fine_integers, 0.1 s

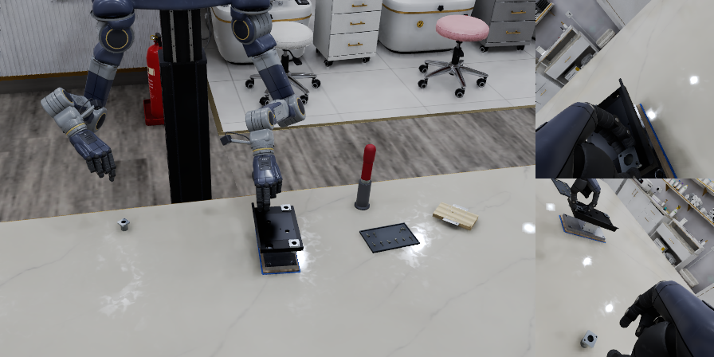R 422 -270 164, 14 12 -98, 75 63 18, 17, tips 16 25 124, 16 69 126, 6 44 74, -10 40 66, -22 39 59. L 556 156 105, 11 3 -99, -99 7 -11, 21, tips 15 -29 124, 24 -65 126, 6 -66 125, -10 -43 56, -22 -42 51. Base. Camera 1909 -132 1149, -80 18 -57, 20 98 2
42218,-26999,16354,12904,27711,2512,1687,1561,2454,12406,1559,6924,12562,579,4358,7407,-971,3997,6614,-2163,3925,5930,55555,15555,10468,-20730,22207,-834,2138,1455,-2914,12359,2376,-6517,12582,595,-6586,12546,-1000,-4334,5558,-2170,-4206,5072,0,0,0

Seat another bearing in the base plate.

42261,-27018,16320,12905,27716,2516,1665,1598,2445,12419,1595,6871,12569,567,4367,7426,-968,3996,6587,-2158,3924,5937,55754,15294,10403,-20767,22344,554,688,1660,-4583,11839,2254,-5613,12330,595,-5686,12246,-1014,-4364,5538,-2127,-4205,5070,-1,-2,4
